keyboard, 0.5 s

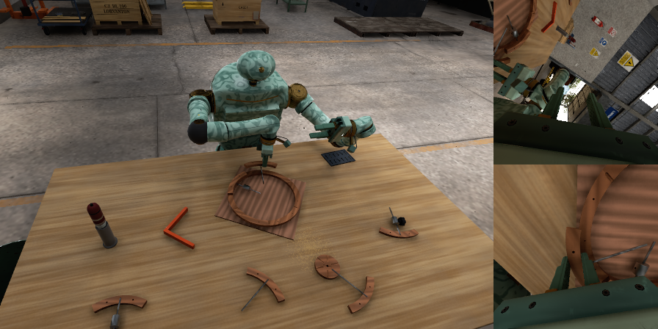R 134 809 929, 0 100 0, -7 0 -100, 22. L 297 566 840, -97 0 -24, 9 -93 -36, 44. Base. Camera 1631, 4 66 75, 100 -6 0

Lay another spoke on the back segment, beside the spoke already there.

R> d1 f3 s3 x22
